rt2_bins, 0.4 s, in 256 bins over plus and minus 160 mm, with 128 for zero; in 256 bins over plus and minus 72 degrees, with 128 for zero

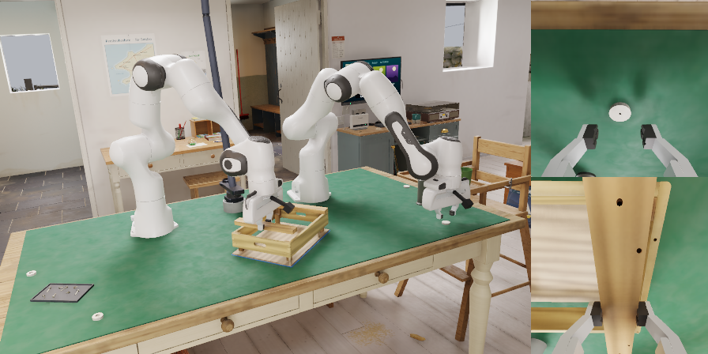R 493 -66 115, 0 0 -100, 59 -81 0, 34. L 595 619 39, 0 0 -100, 0 -100 0, 48. Camera 1746 -580 650, -89 37 -27, 40 91 -6

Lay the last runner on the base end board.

0 137 116 118 128 128 128 255 128 128 128 128 128 128 103
